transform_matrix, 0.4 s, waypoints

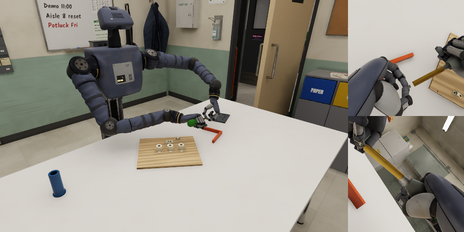R 574 186 97, 76 15 -63, 49 51 71, 0, tips 36 65 101, 19 35 73, 5 33 73, -9 29 69, -21 28 68. L 485 301 95, -30 -65 -69, -89 -6 45, 0, tips 18 -40 105, 19 -54 107, 7 -44 66, -10 -41 60, -21 -40 54. Camera 1186 -616 624, -66 63 -41, 69 73 0
right matrix: -0.427 0.488 0.761 0.574 0.846 0.513 0.145 0.186 -0.320 0.706 -0.632 0.097; gripper: 0.000; thumb: 0.036 0.065 0.101; index: 0.019 0.035 0.073; middle: 0.005 0.033 0.073; ring: -0.009 0.029 0.069; little: -0.021 0.028 0.068
left matrix: 0.338 -0.891 -0.304 0.485 -0.755 -0.064 -0.652 0.301 0.561 0.450 -0.694 0.095; gripper: 0.000; thumb: 0.018 -0.040 0.105; index: 0.019 -0.054 0.107; middle: 0.007 -0.044 0.066; ring: -0.010 -0.041 0.060; little: -0.021 -0.040 0.054

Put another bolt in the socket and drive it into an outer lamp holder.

right matrix: -0.428 0.491 0.758 0.572 0.845 0.516 0.143 0.187 -0.321 0.702 -0.636 0.098; thumb: 0.034 0.070 0.099; index: 0.021 0.046 0.056; middle: 0.005 0.041 0.054; ring: -0.010 0.042 0.047; little: -0.023 0.040 0.044
left matrix: 0.338 -0.891 -0.304 0.485 -0.755 -0.064 -0.652 0.301 0.561 0.450 -0.695 0.095; thumb: 0.018 -0.042 0.104; index: 0.019 -0.053 0.107; little: -0.021 -0.040 0.055
